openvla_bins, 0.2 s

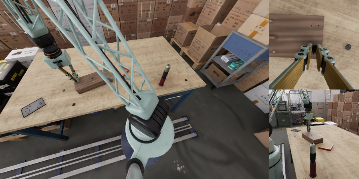R -506 -90 764, 0 56 83, -92 32 -22, 13. Base. Camera 668, 0 -57 -82

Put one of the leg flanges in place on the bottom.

127 126 131 128 128 128 10 128 128 128
